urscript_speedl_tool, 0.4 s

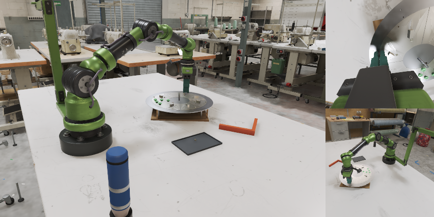R 121 334 1155, 0 100 0, -3 0 -100, 6. Camera 401, 0 35 94, 100 -1 0

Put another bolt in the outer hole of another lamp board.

speedl(in_tool([0.002, 0.001, 0.004, 0.00, 0.00, 0.00]), a=5)
rq_move(254)
